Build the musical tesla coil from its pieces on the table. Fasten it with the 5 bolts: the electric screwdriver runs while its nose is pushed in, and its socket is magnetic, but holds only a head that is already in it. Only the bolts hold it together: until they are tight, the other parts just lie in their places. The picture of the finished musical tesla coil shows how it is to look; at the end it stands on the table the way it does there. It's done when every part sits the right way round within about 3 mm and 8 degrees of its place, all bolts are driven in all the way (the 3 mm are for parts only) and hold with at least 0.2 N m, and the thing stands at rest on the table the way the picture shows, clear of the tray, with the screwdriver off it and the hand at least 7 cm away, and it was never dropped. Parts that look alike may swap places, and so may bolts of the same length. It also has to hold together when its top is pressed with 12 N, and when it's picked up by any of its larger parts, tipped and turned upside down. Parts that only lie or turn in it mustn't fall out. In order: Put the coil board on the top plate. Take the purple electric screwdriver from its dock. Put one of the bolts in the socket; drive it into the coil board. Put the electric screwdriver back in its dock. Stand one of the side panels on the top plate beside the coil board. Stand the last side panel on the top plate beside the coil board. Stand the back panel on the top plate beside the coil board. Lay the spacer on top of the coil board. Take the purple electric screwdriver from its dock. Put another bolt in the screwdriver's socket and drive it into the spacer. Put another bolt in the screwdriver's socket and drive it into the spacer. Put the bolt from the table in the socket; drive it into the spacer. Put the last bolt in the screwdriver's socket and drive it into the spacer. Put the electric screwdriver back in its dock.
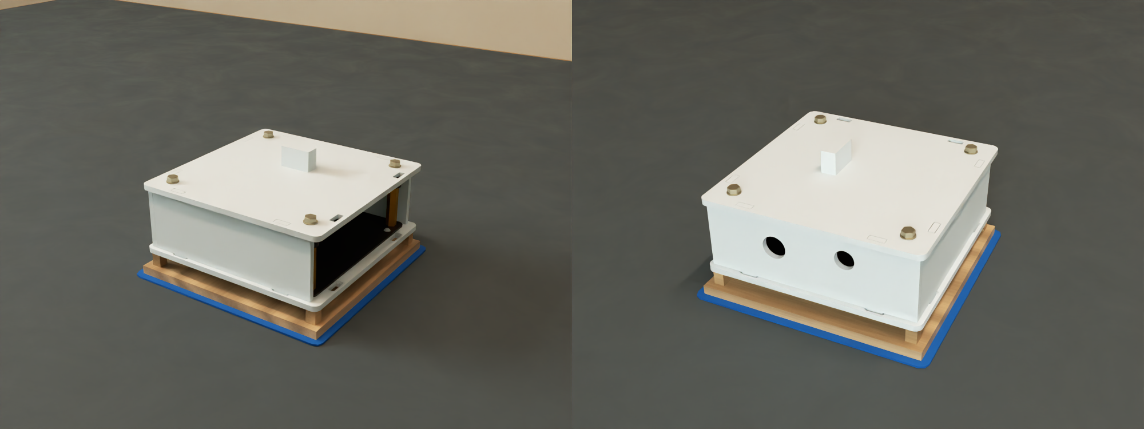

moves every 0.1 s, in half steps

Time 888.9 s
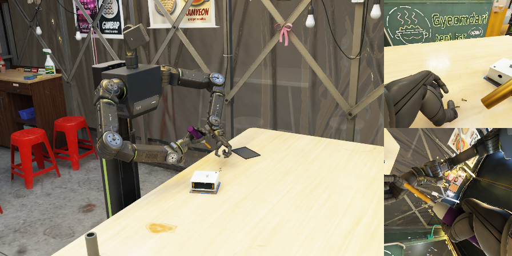C518 R512654707599494491503440580000t513537601i518541604m505537601r490540602l477539590e408642656 L532693727473582450410497544009t515476591i514445592m506464562r492466555l482468550e532617822

R399492480 L487506471546484482500
R402506480 L485506470546484482500
R406520478 L486506467546484482500e505476380
R413532480 L486506467543482482500
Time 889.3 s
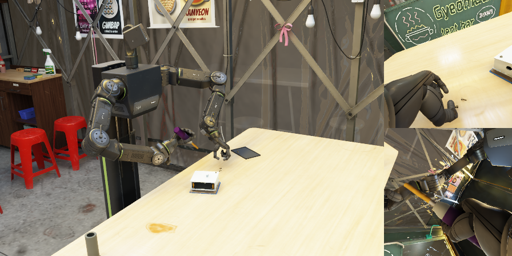C518 R497655704599494491503440580000t513537601i518541604m505537601r490540602l477539590e395637652 L531694722485594470406496535009t515476591i514445592m506464563r492466555l482468550e534612805

R423540479 L488506467543482482500
R434544482 L487504468542484483500
R445544485 L487504471537486484500
R459538492 L488502478529488487500
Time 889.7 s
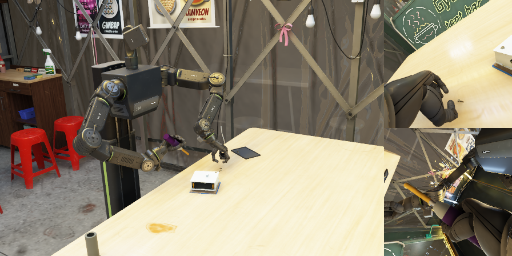C518 R486661700599493491503440580000t513537601i518541604m505537601r490540602l477539590e388636652 L530696718496600491403499525009t515476591i514445592m506464563r492466555l482468550e532611788

R473528495 L492500486520492492500e482498443
R486516500
hold
R497502503
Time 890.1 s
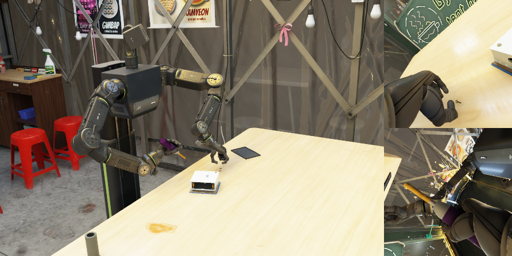C518 R482665700599493492503440580000t513537601i518541604m505537601r490540602l477539590e387636653 L529696716500600500402500522009t515476591i514445592m506464563r492466555l482468550e530611781

hold
hold
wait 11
L499502501
L500508503
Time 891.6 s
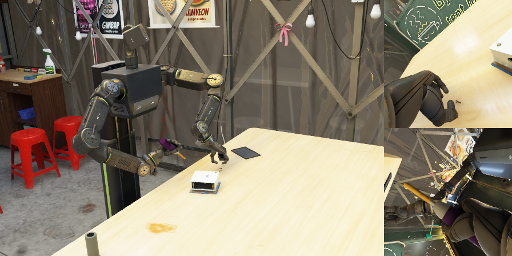C518 R482665699599493491503440580000t513537601i518541604m505537601r490540602l477539590e387636653 L529696716500600500402500522009t515476591i514445592m506464563r492466555l482468550e530611781

L500516503
L500528503
L500536503
L500538506
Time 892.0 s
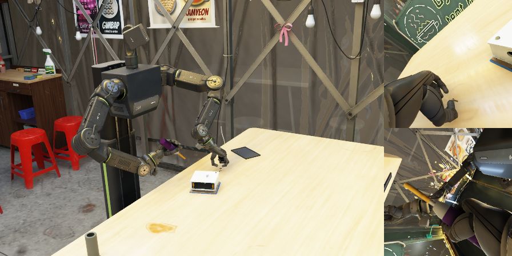C518 R482665700599493491503440580000t513537601i518541604m505537601r490540602l477539590e387636653 L529700716500600500402500522009t515476591i514445592m506464563r492466555l482468550e529613780

L497534506
L498524504
L498516504
hold
